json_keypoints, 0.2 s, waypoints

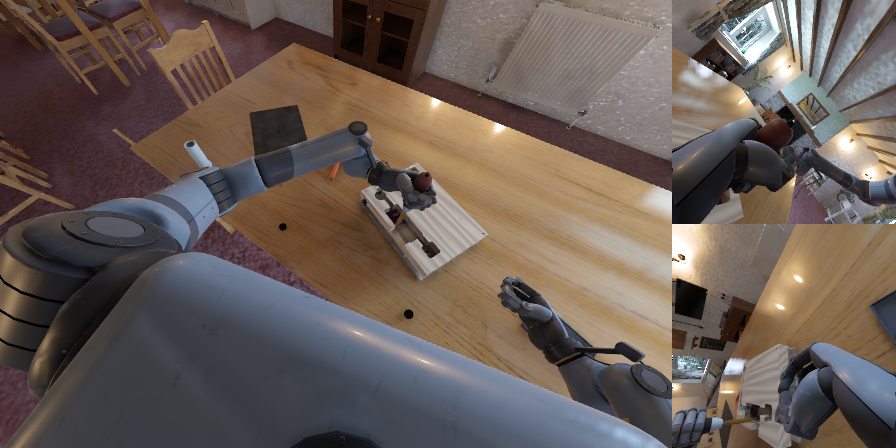R 360 -286 121, 35 94 1, 77 -29 -56, 0, tips 18 39 107, 24 50 109, 6 43 72, -13 41 64. L 412 -65 230, -85 -53 3, -53 85 0, 0, tips 38 -59 105, 24 -37 70, 6 -36 69, -12 -33 63. Base. Head 21 62. Camera 110 23 647, 43 17 -88, 36 -93 0
{"right": {"points": [317.9, -398.1, 119.8, 352.6, -283.0, 126.4, 368.0, -288.7, 115.1], "thumb": [17.6, 39.2, 107.4], "index": [24.2, 50.0, 108.7], "middle": [5.6, 43.5, 72.4], "ring": [-13.2, 40.6, 64.2]}, "left": {"points": [514.0, -2.0, 225.6, 406.7, -56.6, 229.7, 417.3, -73.6, 229.6], "thumb": [38.3, -59.1, 104.8], "index": [24.1, -36.7, 69.6], "middle": [5.6, -35.7, 68.8], "ring": [-12.5, -32.6, 63.2]}, "base": [0.0, 0.0, 0.000], "head": [0.366, 1.086]}

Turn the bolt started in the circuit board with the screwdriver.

{"right": {"points": [317.6, -398.3, 119.9, 352.3, -283.2, 126.6, 367.8, -288.9, 115.3], "thumb": [17.8, 39.6, 107.2], "index": [24.2, 49.6, 108.4], "middle": [5.6, 43.5, 71.8], "ring": [-13.2, 40.6, 64.3]}, "left": {"points": [517.2, -23.5, 228.6, 403.6, -63.4, 228.6, 411.7, -81.6, 227.0], "thumb": [37.2, -62.4, 103.2], "index": [22.1, -43.7, 56.6], "middle": [8.6, -46.9, 60.1], "ring": [-10.5, -43.6, 52.2]}, "base": [0.0, 0.1, 0.000]}
